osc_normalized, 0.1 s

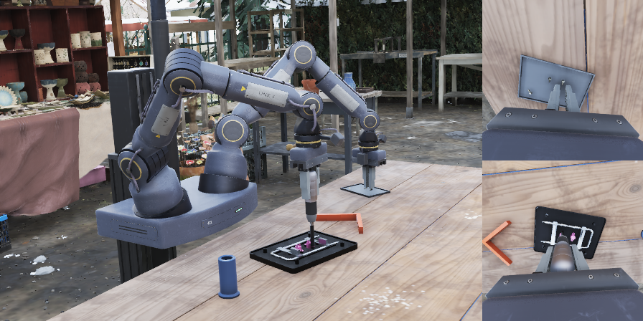R 497 -56 159, 1 0 -100, 0 -100 0, 35. L 386 534 28, 0 0 -100, 97 -23 -1, 10. Base. Camera 1277 -1398 583, -58 79 -21, 81 58 -6

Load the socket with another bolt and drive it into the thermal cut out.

[-0.003, 0.001, 0.004, -0.002, -0.001, 0.007, 1.00, 0.000, 0.000, -0.006, 0.000, 0.000, 0.000, 0.82, 0.000, 0.000, 0.000]
